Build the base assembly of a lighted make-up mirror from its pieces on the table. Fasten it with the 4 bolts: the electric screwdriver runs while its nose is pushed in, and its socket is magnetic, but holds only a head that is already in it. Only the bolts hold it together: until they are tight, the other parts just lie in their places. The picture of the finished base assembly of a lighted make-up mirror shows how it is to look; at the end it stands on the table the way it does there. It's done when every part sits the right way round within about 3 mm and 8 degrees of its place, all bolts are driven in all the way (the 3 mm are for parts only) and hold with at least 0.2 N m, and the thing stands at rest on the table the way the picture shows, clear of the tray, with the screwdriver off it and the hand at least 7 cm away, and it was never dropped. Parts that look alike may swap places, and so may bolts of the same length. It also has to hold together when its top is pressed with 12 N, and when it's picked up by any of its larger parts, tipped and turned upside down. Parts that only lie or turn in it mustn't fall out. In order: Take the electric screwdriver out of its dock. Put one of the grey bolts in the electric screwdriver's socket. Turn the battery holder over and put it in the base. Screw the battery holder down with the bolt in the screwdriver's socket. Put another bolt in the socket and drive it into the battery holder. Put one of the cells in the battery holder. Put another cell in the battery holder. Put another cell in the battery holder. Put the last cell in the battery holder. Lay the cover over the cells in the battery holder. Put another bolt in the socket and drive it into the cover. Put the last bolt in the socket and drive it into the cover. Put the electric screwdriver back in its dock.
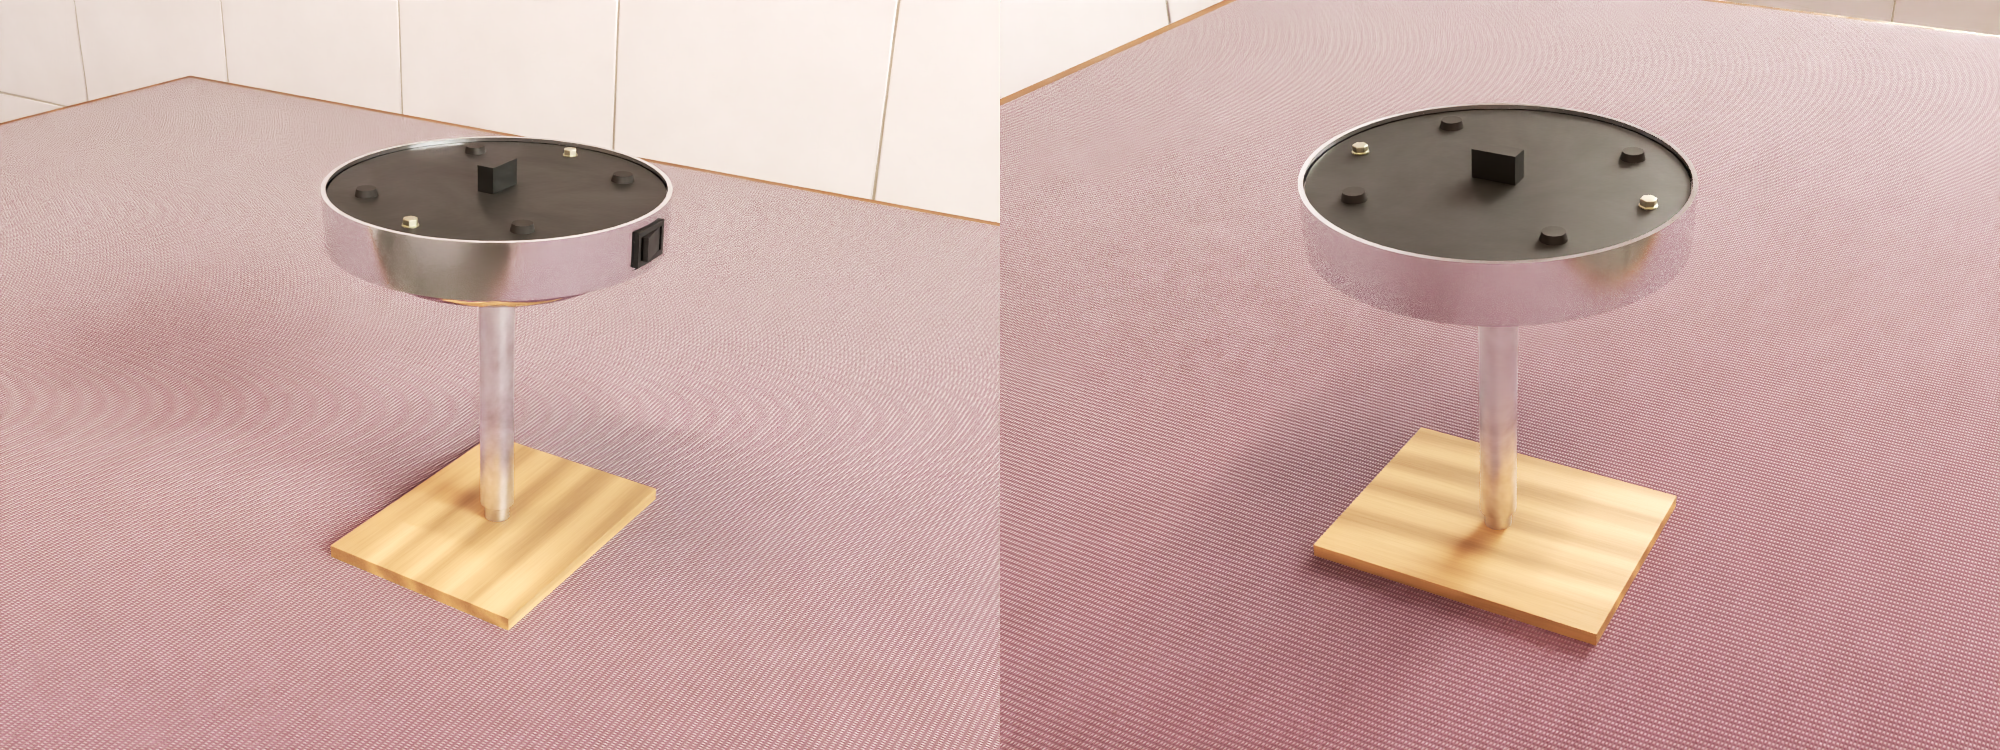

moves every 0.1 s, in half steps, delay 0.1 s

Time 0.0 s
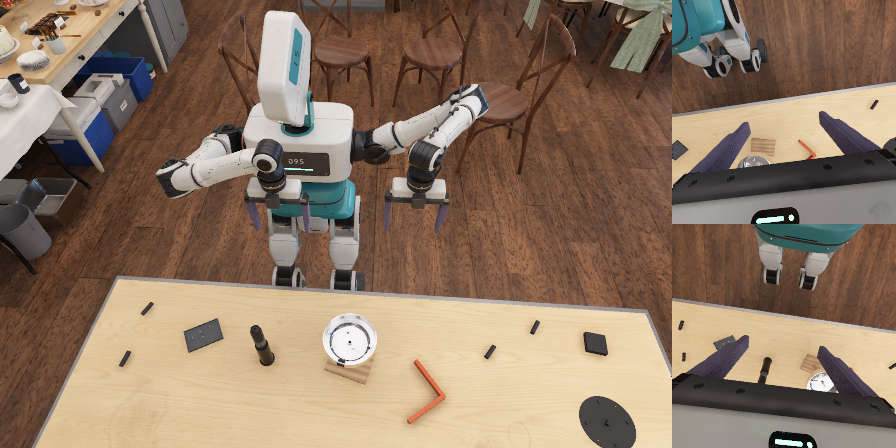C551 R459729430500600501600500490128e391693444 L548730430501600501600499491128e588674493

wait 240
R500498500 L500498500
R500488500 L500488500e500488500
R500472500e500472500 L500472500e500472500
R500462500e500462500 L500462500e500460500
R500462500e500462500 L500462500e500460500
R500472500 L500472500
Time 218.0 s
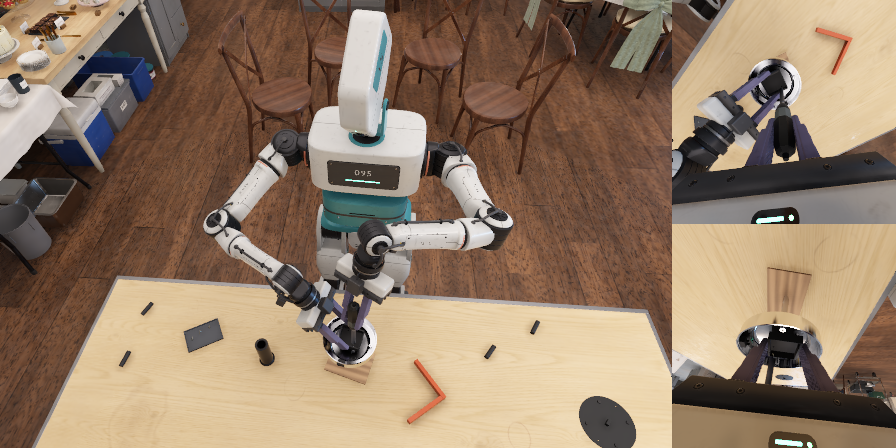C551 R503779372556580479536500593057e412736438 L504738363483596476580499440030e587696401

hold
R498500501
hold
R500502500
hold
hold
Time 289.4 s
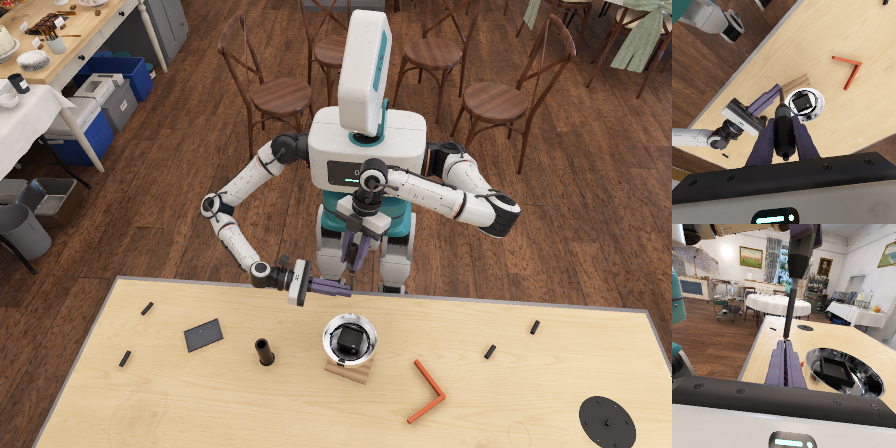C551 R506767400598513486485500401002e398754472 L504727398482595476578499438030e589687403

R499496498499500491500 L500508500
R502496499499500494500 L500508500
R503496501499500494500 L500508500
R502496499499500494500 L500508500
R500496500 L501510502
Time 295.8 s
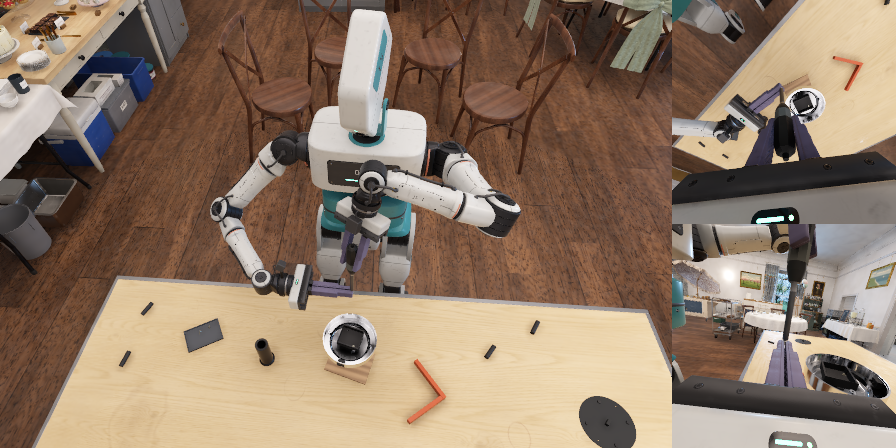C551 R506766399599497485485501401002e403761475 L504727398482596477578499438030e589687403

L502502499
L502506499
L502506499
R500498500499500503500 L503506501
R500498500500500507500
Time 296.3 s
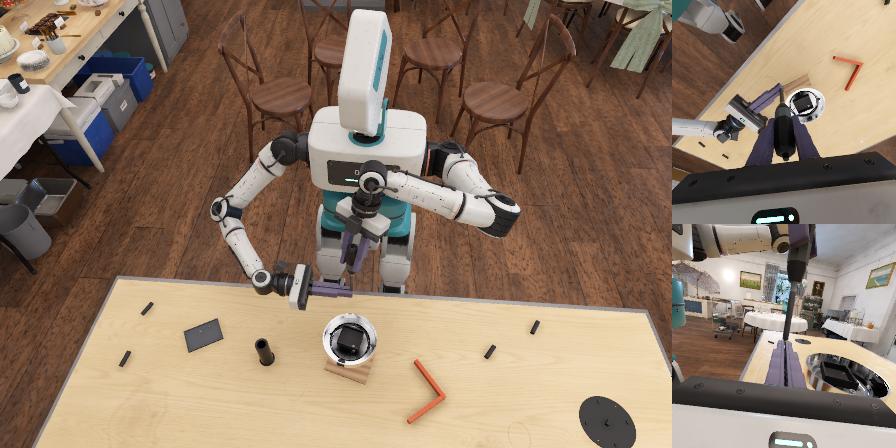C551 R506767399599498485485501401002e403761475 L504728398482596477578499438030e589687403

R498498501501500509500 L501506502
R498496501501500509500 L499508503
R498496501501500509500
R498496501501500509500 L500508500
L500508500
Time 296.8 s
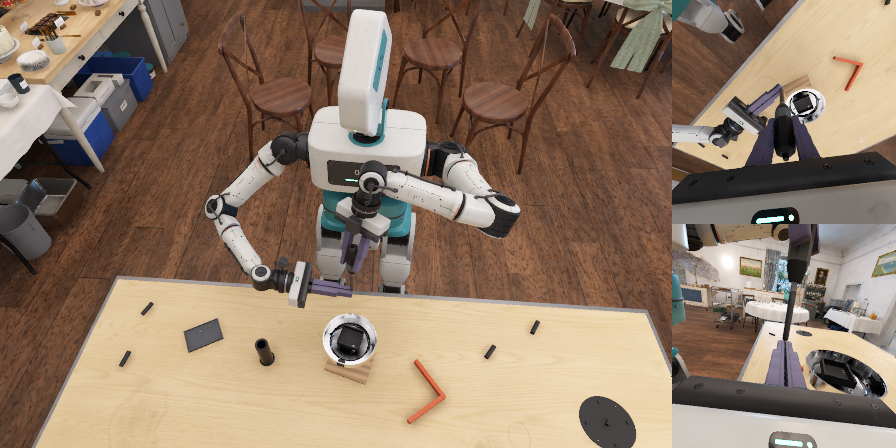C551 R506767400599508485485500401002e400757474 L504728399482596476578499438030e589687403

L502510499
R500494500 L502510499
L500510500
L500510500
R500496500501498497508 L500512500
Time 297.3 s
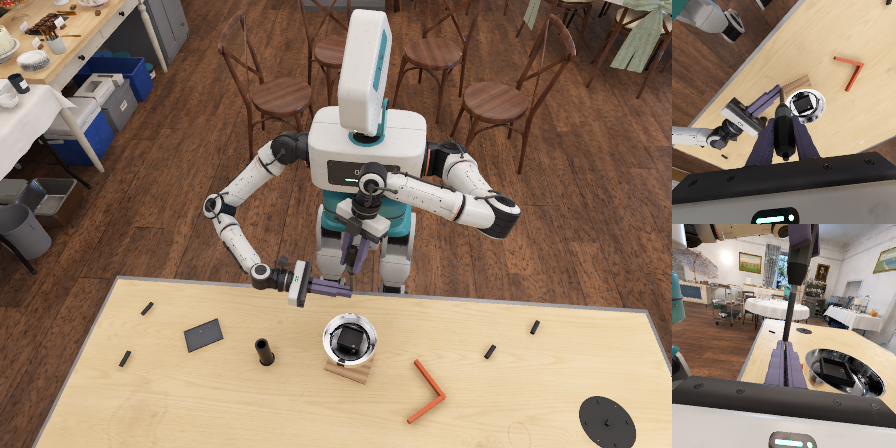C551 R506767399598510485485500401003e399756474 L504729398482596476579499438030e589688403

R503494501500498488500
R506494501497498476500e522532510
R504494502496500479500 L501506502
L501502502
R500492500498498497500 L499496503
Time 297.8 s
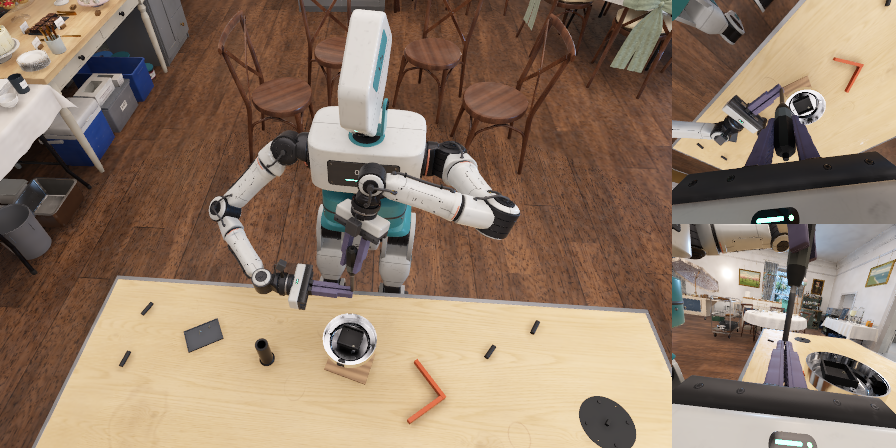C551 R506767400599499484484501401003e402760475 L504729398483596477579499438030e588688403

L500496500
L500498500
hold
hold
R500500500501500497508
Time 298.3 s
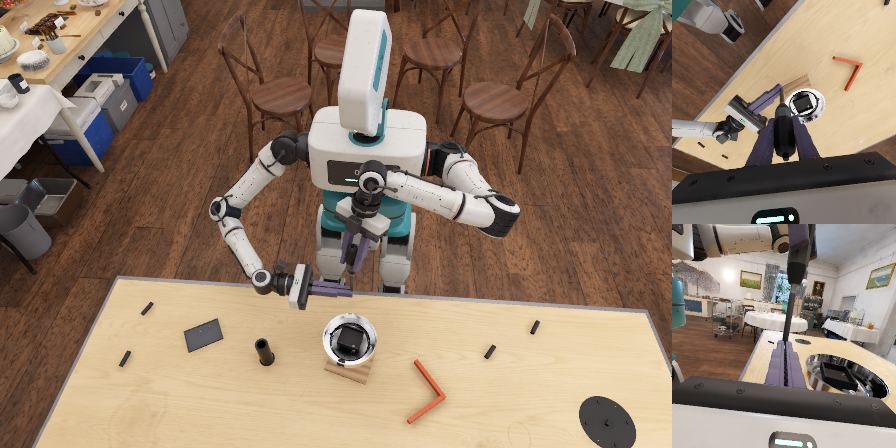C551 R506766399599498485485500401002e402760475 L504728398482596476578499438030e588687403

hold
R500498500500500500500
hold
hold
hold
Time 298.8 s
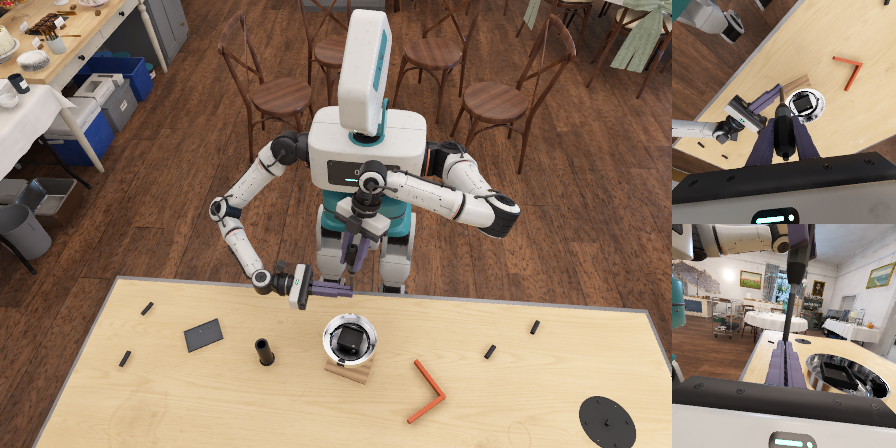C551 R506767399599498485485500401002e402760475 L504728398483596476578499438030e588687403

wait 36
R500498500499500498514
R500498500499500498512
hold
hold
hold
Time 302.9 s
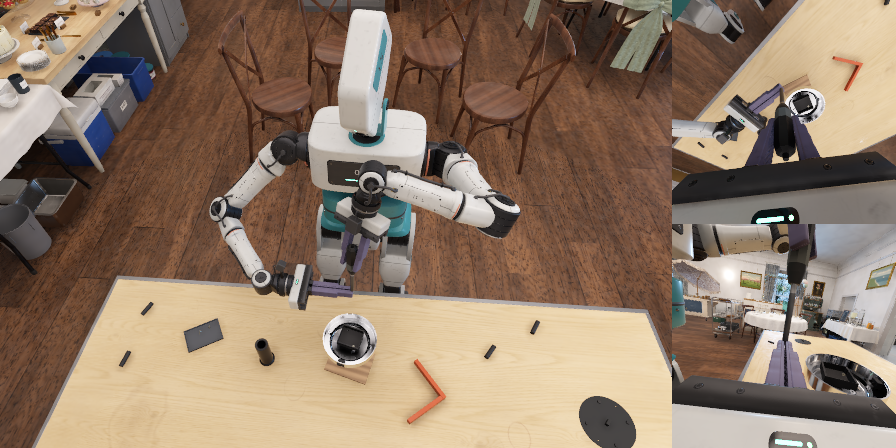C551 R506767399599497485485500401010e403760475 L504728398483596476578499438030e588687403

hold
L498494501
L498490501
L500484500
L502478499
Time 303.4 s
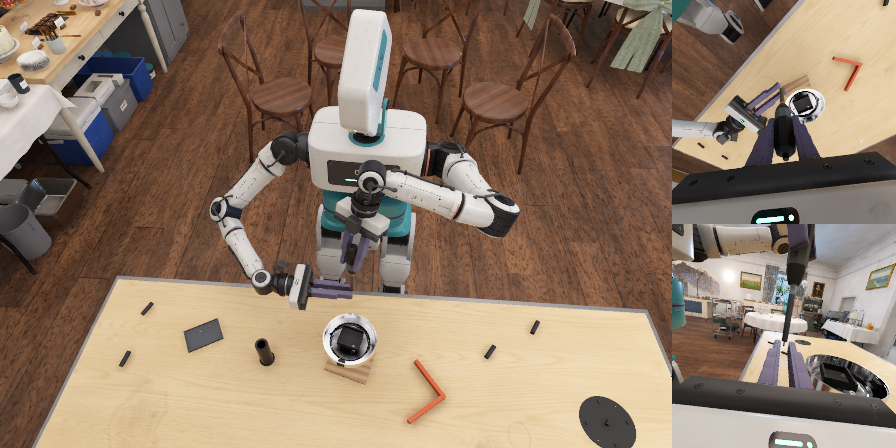C551 R506766399599497485485500401014e403761475 L504727399483596476578499438030e588687403

R492502503502500503500 L500476500
R477500505503500508500 L500476500
R462496507501500513500 L500482500
R456494509502500515500
R460496508501500513500
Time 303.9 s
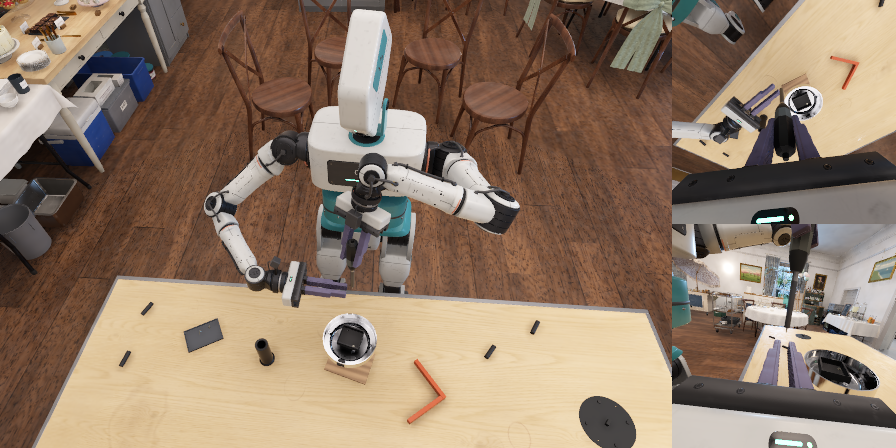C551 R501766401599504485485500401014e399756477 L504722398483596476578499438030e588685404

R471498506501498509500
R483498503501498506500
hold
hold
hold
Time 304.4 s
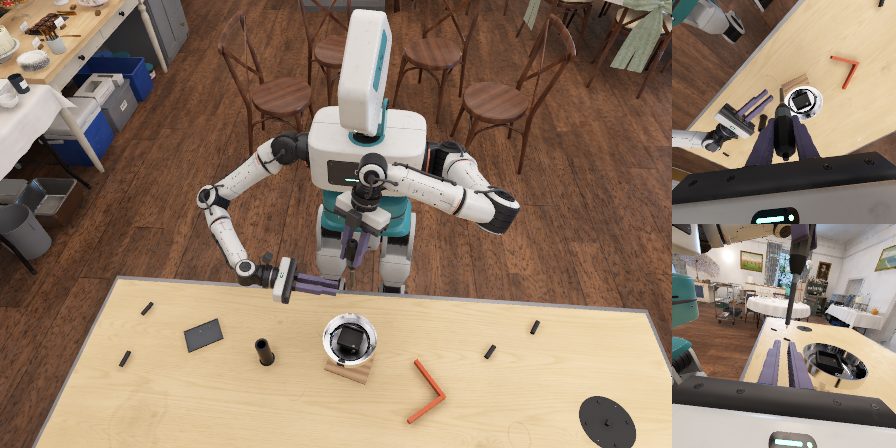C551 R495765402598511486485501401014e394750478 L504722398483596476578499438030e587685404

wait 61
L499498498
L498506485
L494516468
L491526447
L484532432
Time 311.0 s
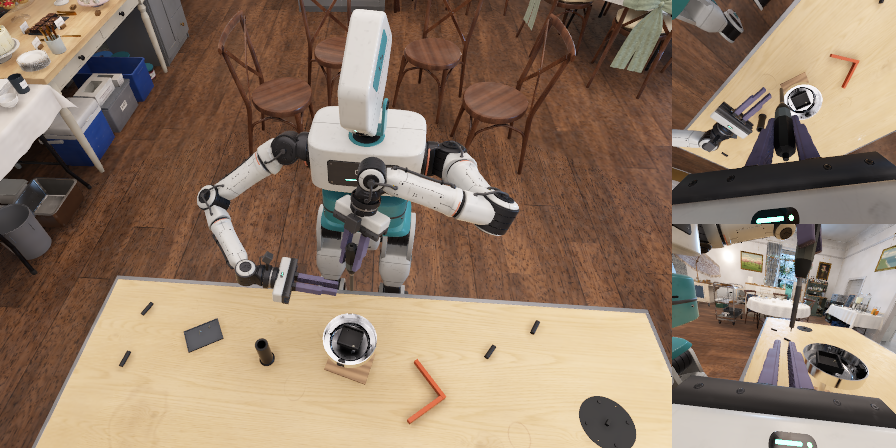C551 R495765402598511486485501401014e394751478 L504724395483596476578499438030e587686403

L484534430e491520494
L490532435
L496526448
L499522465
L499522479
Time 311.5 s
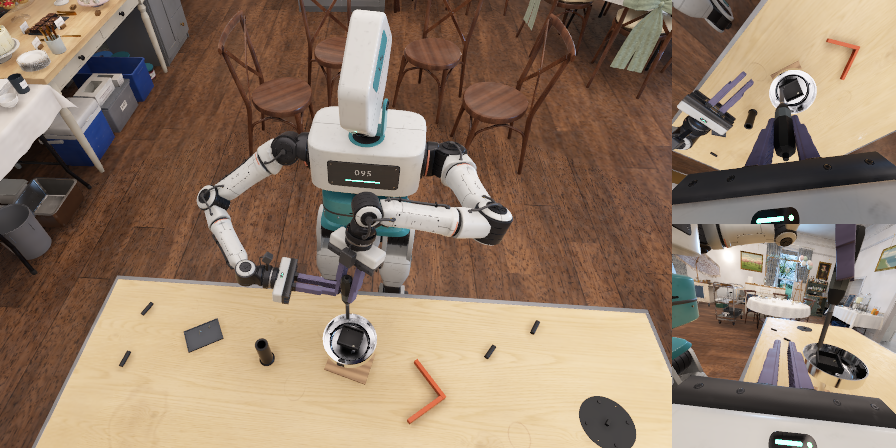C551 R495765402598511486485501401014e394751478 L501733378483596477578499438030e585692401

L500522493
L500512500
hold
hold
L500498500
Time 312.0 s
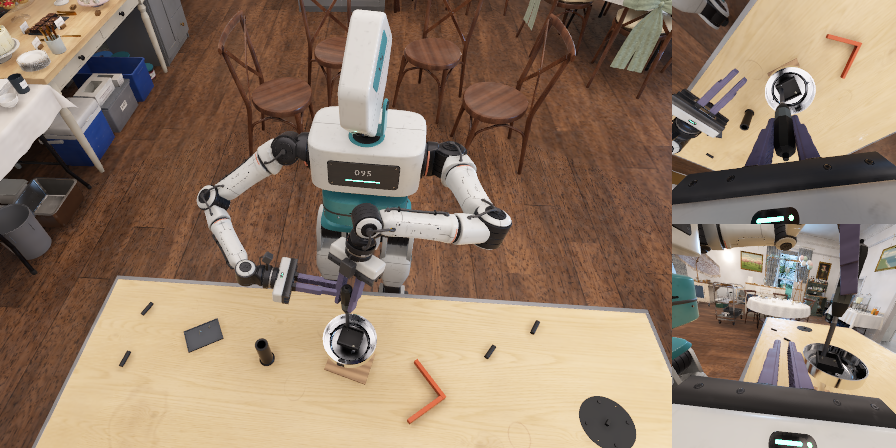C551 R495765402598511486485501401014e394751478 L500738375483596476578499438030e585695401

hold
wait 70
L500502500
L502506499
L502510499
L502510499
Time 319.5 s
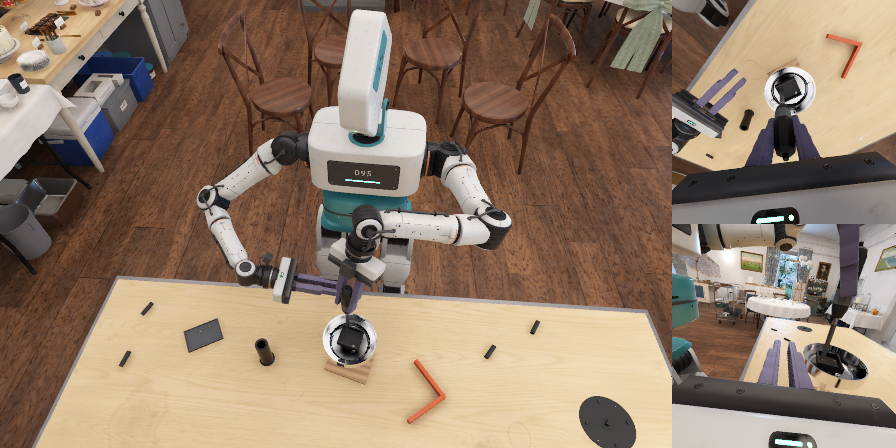C551 R495765402598511486485501401014e394751478 L500739375483596476578499438030e586695401

L502508499
L502504499
L501504502
L501504502
L501504502
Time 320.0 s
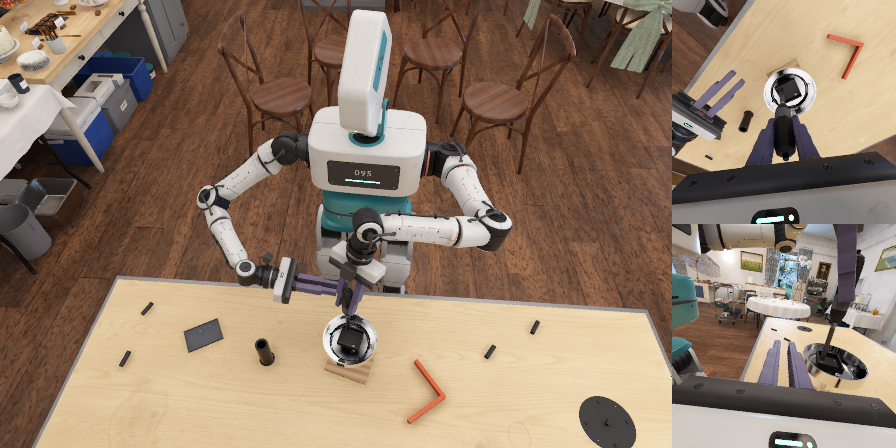C551 R495765402598511486485501401014e394751478 L501741375483596476578499438030e586697401

L501504502
L501504502
L502504499
L502506499
hold
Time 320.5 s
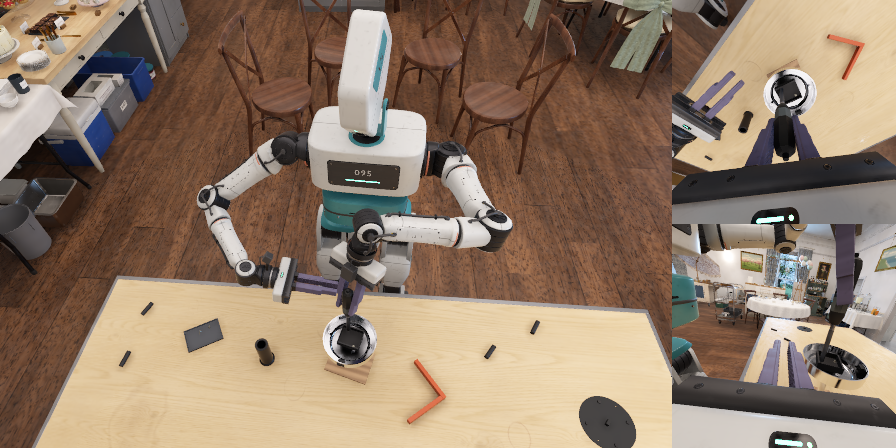C551 R495765402598511486485501401014e394751478 L501742375483596476578499438030e587697400

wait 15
L500500500
L498494501
L498488501
L498486501
L498490501
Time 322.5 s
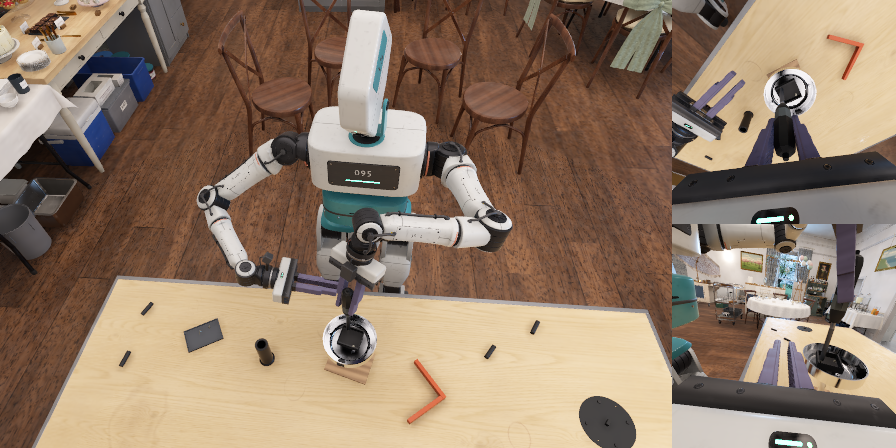C551 R495765402598511486485501401014e394751478 L501741375483596476578499438030e586697400

L498498501
L500504500
L500506500
L500504500
L500504500
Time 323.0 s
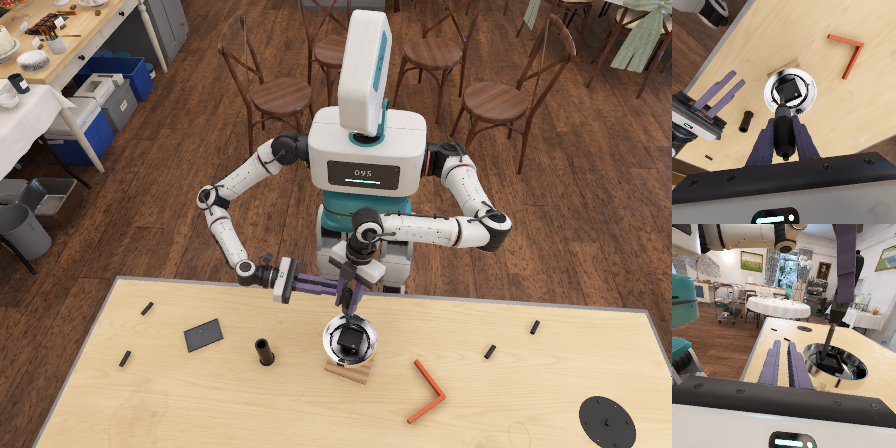C551 R495765402598511486485501401014e394751478 L501741375483596476578499438030e586697400

L500506500
L501506502
L501506502
hold
hold
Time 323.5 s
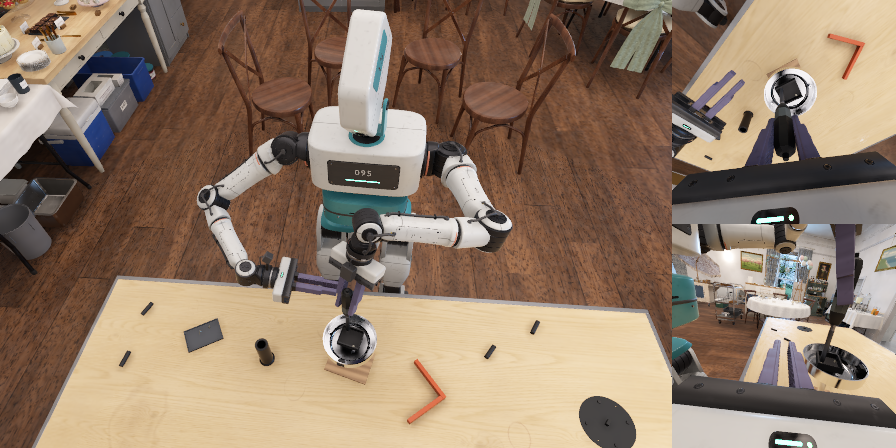C551 R495765402598511486485501401014e394751478 L501742375482595476578499438030e586697400

hold
hold
hold
L500506500
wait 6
L500502500
L501496502e501490502
L501490502
L500482500
L499478498
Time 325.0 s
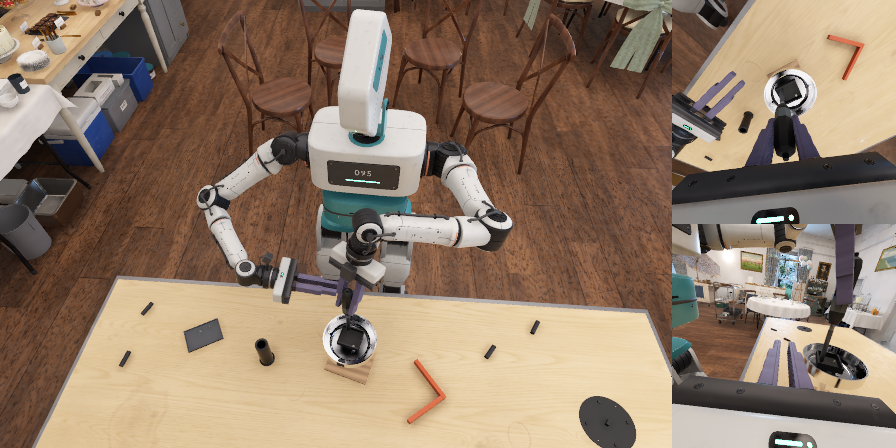C551 R495765402598511486485501401014e394751478 L501742375483596476578499438030e586696401

L499480498
L500486500
hold
hold
hold
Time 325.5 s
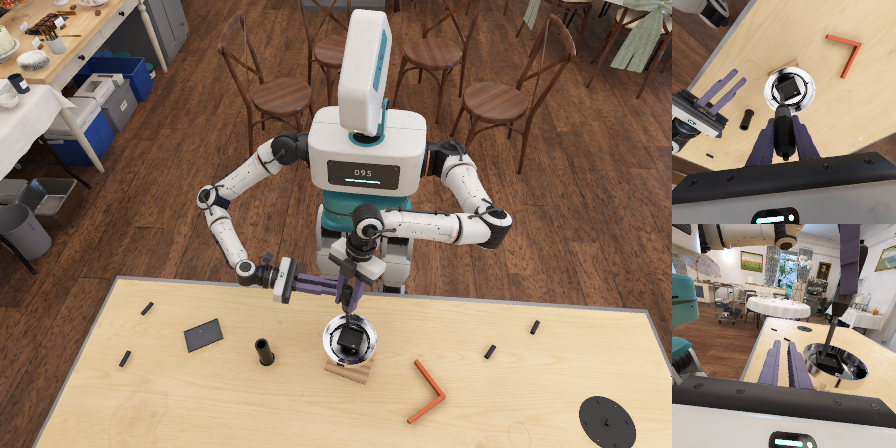C551 R495765402598511486485501401014e394751478 L501738375483596476578499438030e586694401

L502498499
hold
L500498500
hold
hold
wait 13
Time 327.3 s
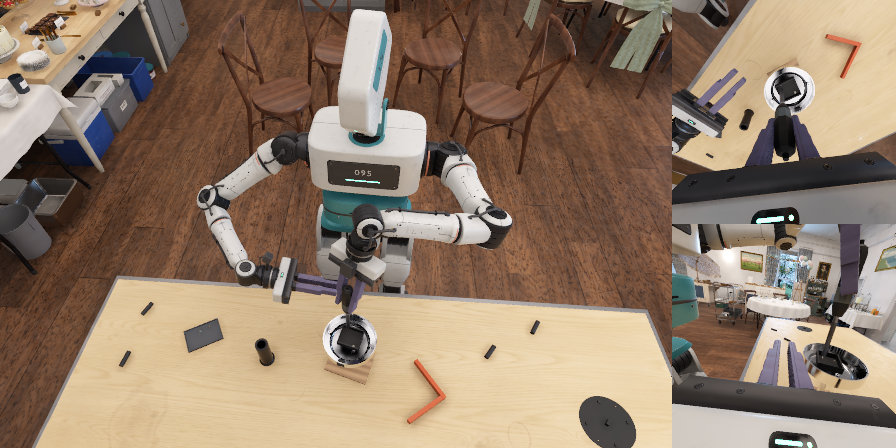C551 R495765402598511486485501401014e394751478 L501738375483596476578499438030e586694401

hold
hold
hold
hold
hold
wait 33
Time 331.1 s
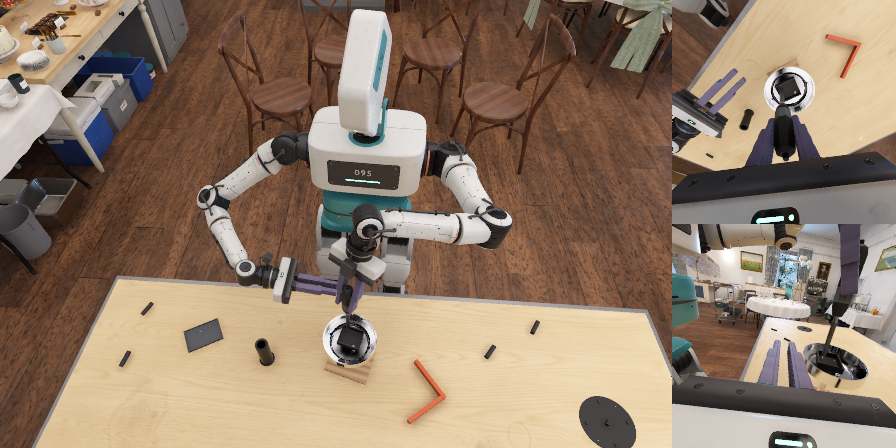C551 R495765402598511486485501401014e394751478 L501738375483596476578499438030e586694401

hold
hold
hold
hold
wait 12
L500502500
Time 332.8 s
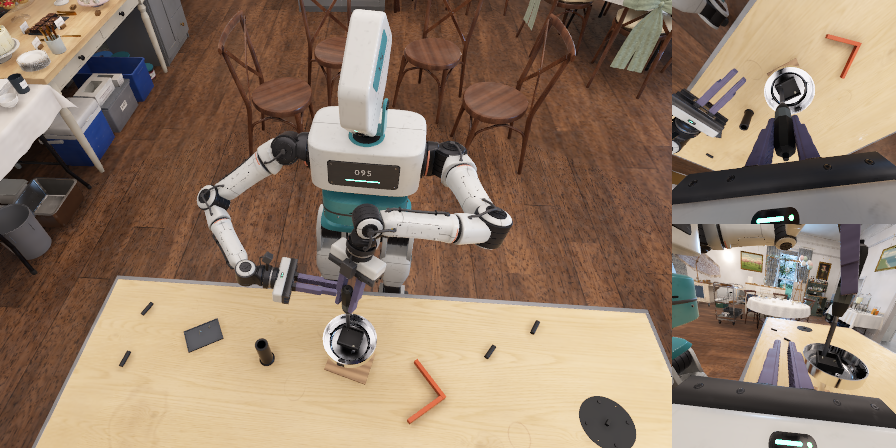C551 R495765402598511486485501401014e394751478 L501738375483596476578499438030e586694401

L500508500
L501512502
L501510502
L501508502
L501506502
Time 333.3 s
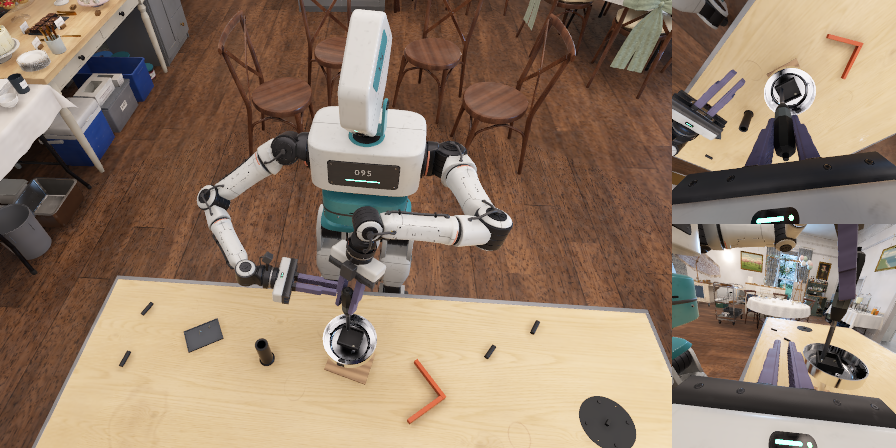C551 R495765402598511486485501401014e394751478 L501740375483596476578499438030e586696401

L500504500
L500504500
L500504500
L503504501
L503504501
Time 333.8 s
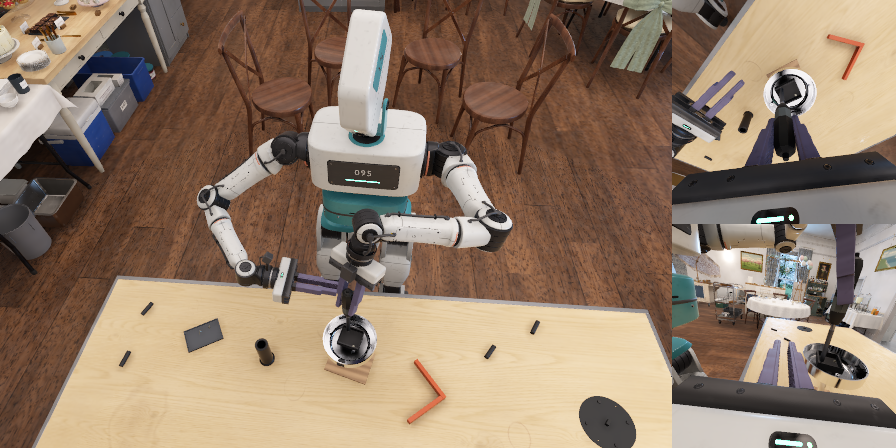C551 R495765402598511486485501401014e394751478 L501742375483596476578499438030e586697400

L501506502
hold
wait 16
L500502500
L498496501
L498490501
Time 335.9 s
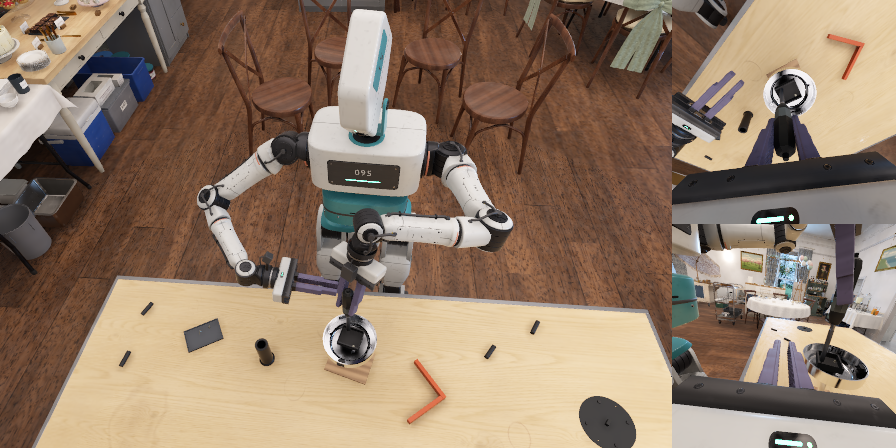C551 R495765402598511486485501401014e394751478 L501742375483596476578499438030e587697400

L499486498
L500490500
L498498501
L498504501
L500506500
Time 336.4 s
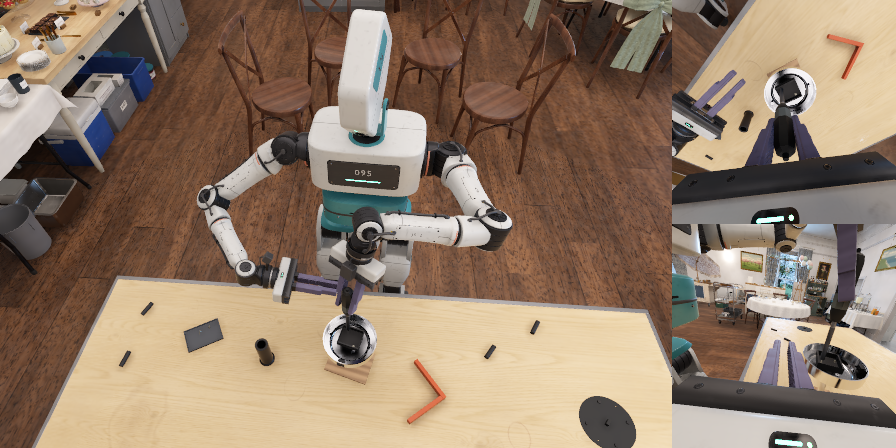C551 R495765402598511486485501401014e394751478 L501741375483596476578499438030e586696401

L501504502
L501504502
L501504502
L500504500
L500502500
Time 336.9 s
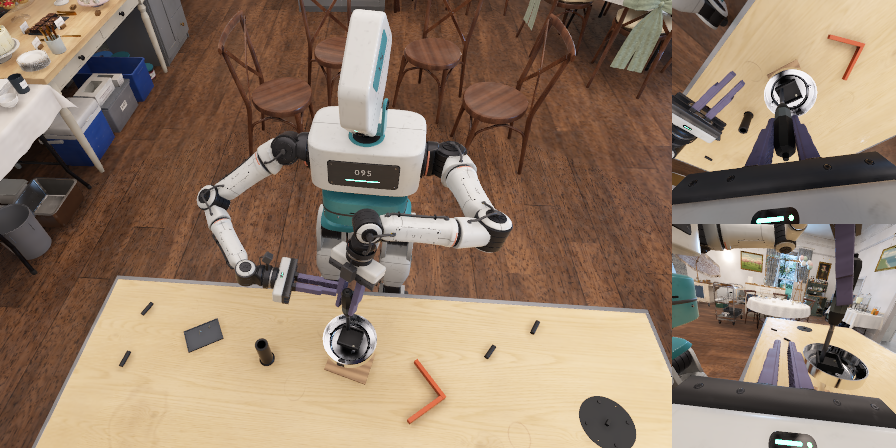C551 R495765402598511486485501401014e394751478 L501742375483596476578499438030e586697400

hold
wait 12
L500500500
L500502500
L500504500
L500504500
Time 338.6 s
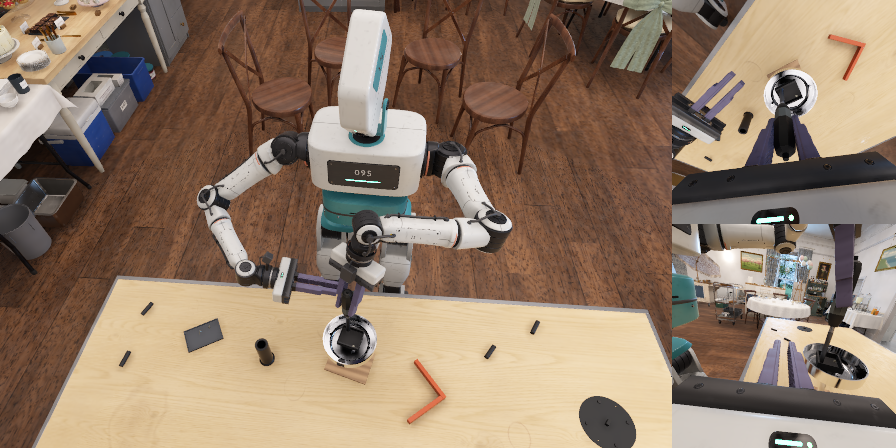C551 R495765402598511486485501401014e394751478 L501743375483596477578499438030e586698400

L500506500
L500508500
L500510500
L500510500
hold
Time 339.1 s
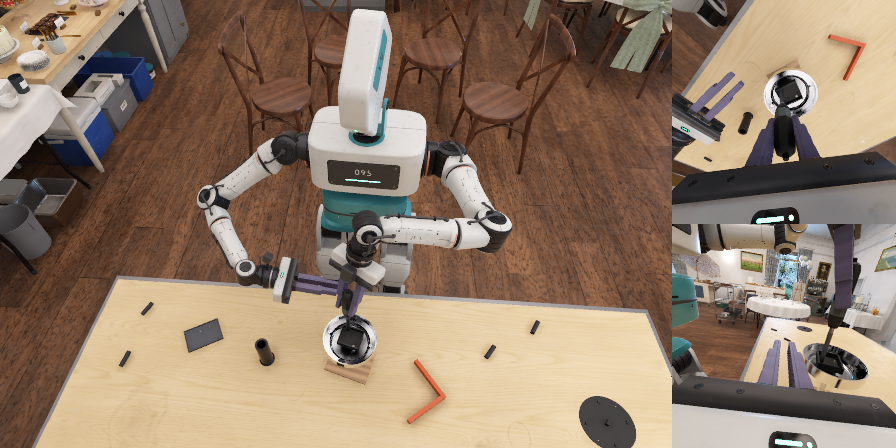C551 R495765402598511486485501401014e394751478 L501744375483596476578499438030e586698400

hold
L500510500
hold
L500510500
L500510500
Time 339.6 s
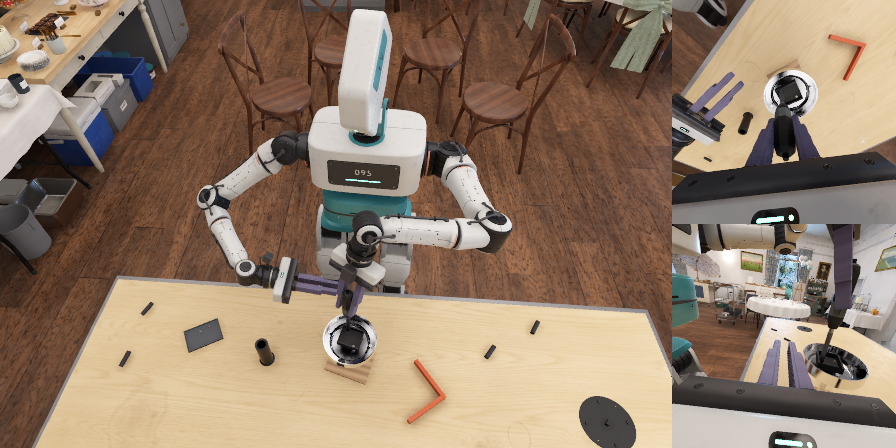C551 R495765402598511486485501401014e394751478 L501744375483596476578499438030e587698400

L500512500
L499512498
hold
L499512498
hold
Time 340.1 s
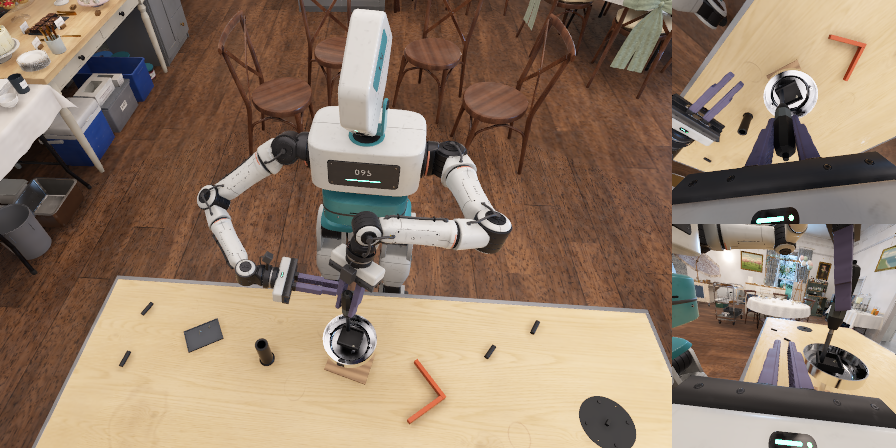C551 R495765402598511486485501401014e394751478 L501745375483596476578499438030e586698400

hold
L502512499
L501512497
L501514497
hold
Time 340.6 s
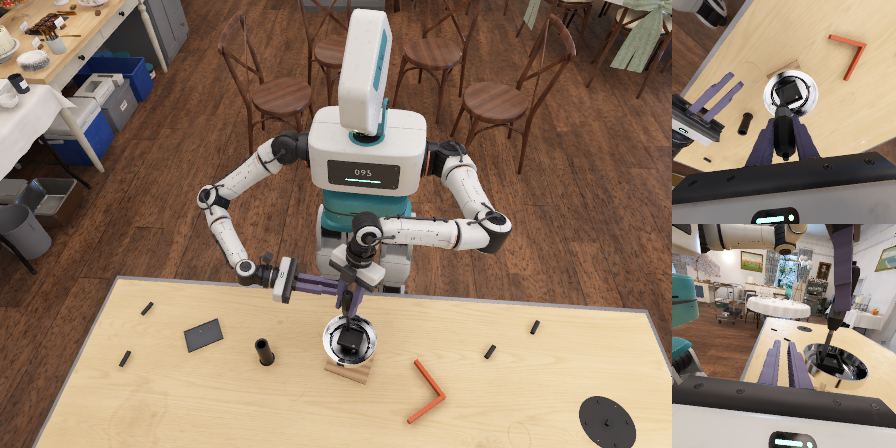C551 R495765402598511486485500401014e394751478 L501745375483596476578499438030e586699400

hold
L499514498
hold
hold
hold
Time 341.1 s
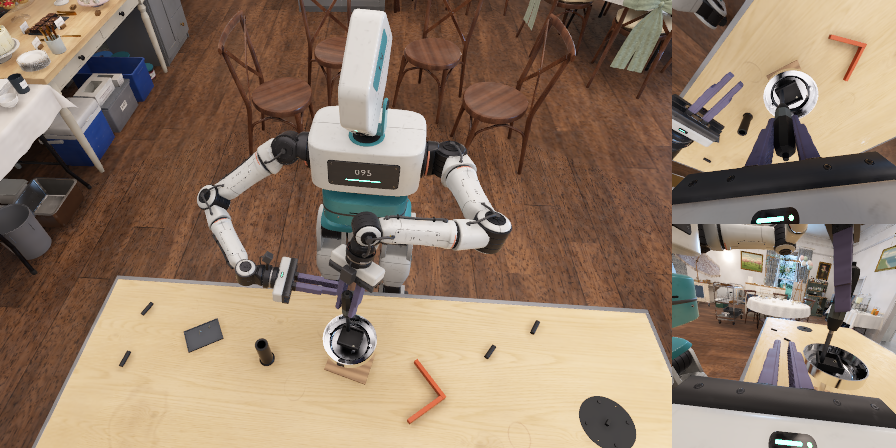C551 R495765402598511486485500401014e394751478 L501745375483596476578498438030e586699400

hold
hold
hold
L499512498
hold
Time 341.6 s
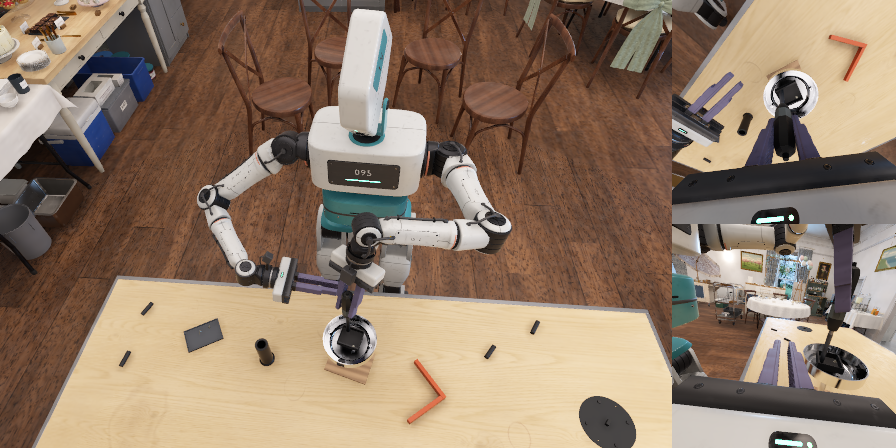C551 R495765402598511486485501401014e394751478 L501745375483596476579499438030e586699400

hold
L501514497
hold
L500514500
hold
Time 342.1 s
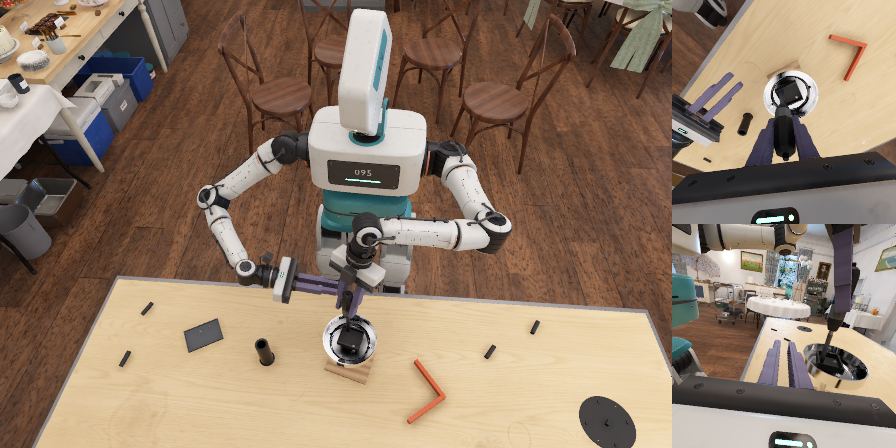C551 R495765402598511486485500401014e394751478 L501745375483596476578499438030e587699400

hold
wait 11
L499510498
L499504498
L500496500
L501494502
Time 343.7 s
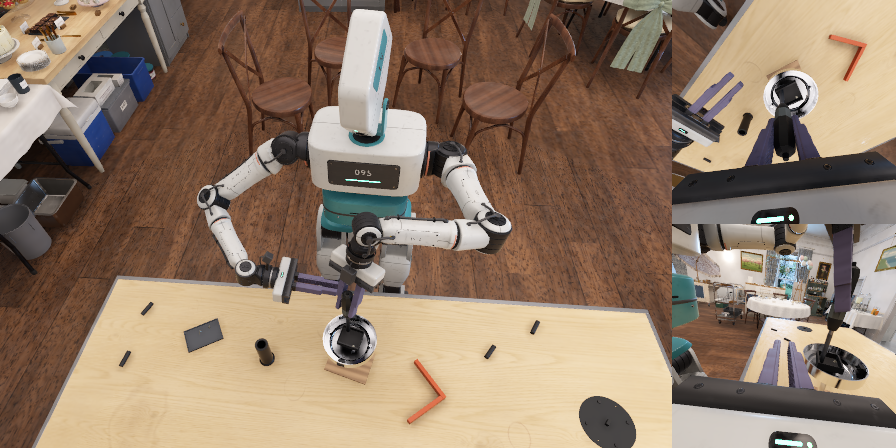C551 R495765402598511486485501401014e394751478 L501745375483596476578499438030e586699400

L501494502
L500492500
L500490500
L500488500
L500484500e499484503
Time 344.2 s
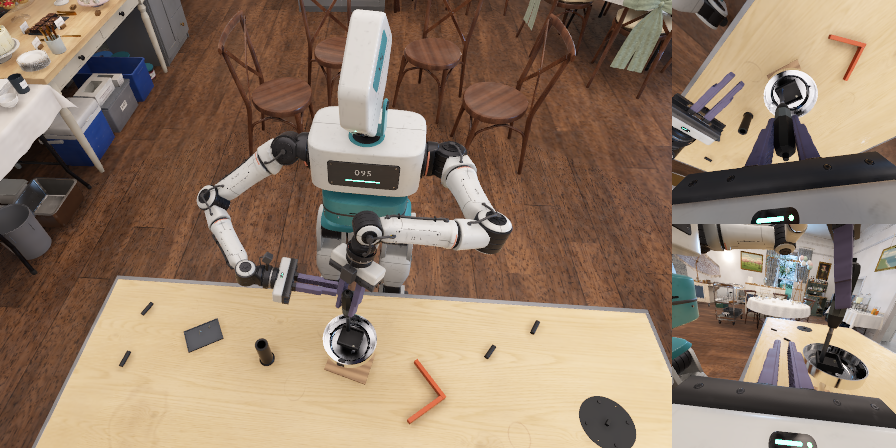C551 R495765402598511486485501401014e394751478 L501743375483596476578499438030e587698400

L502472499
L502464499
L500466500
L500478500
hold
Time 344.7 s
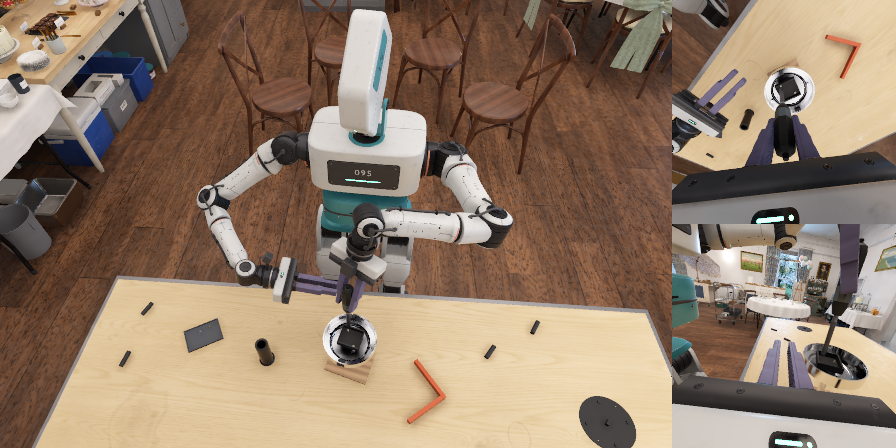C551 R495765402598511486485501401014e394751478 L501737375483596477578499438030e586694401

hold
hold
hold
L500498500
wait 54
R487504501500500504500 L509494504
R463510502502500511500 L530486510
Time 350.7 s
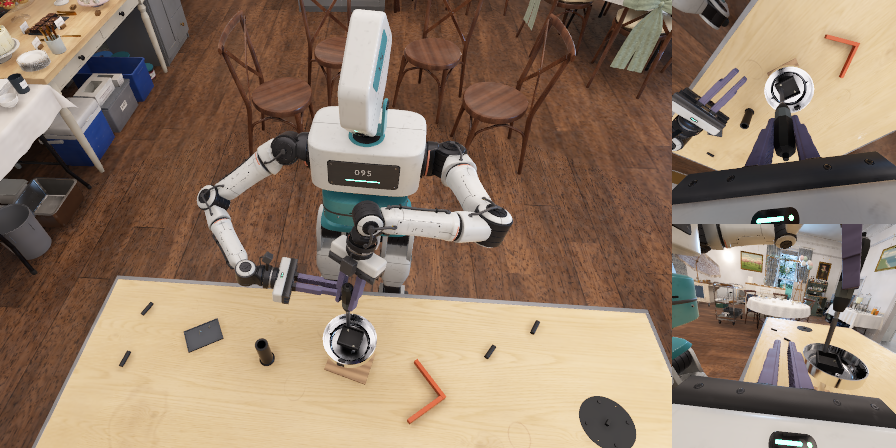C551 R495765402598511486485501401014e394751478 L501735375483596476578499438030e586693401

R438518506504502518503 L556478517
R416526510508502524500 L576474523
R402528514508500528497 L585472527
R395530516509500530500 L591468528e579492529
R395530516509502530493 L590468527
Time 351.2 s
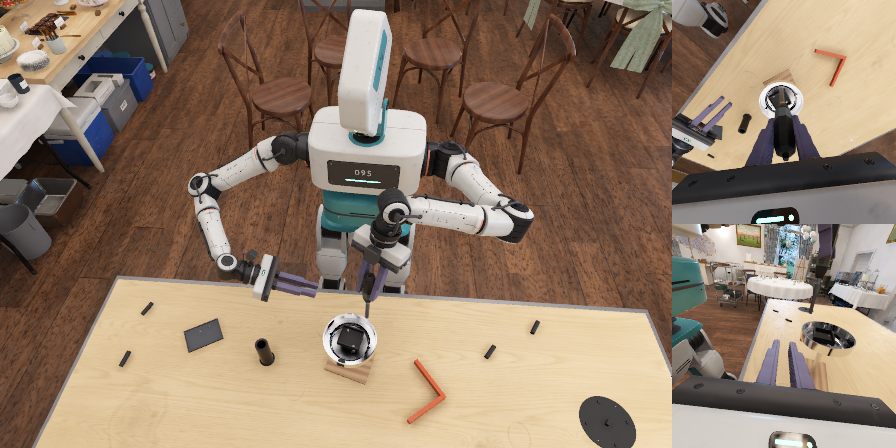C551 R477771404595529485484503401017e388740484 L517730379482595476578499438030e600693404

R399532516508502528500 L589470529
R398534514506500529500e487456517 L586474529
R395534513509500530500 L588476523
R394534514509502530500 L592480518
R393536517507502531500 L594486515
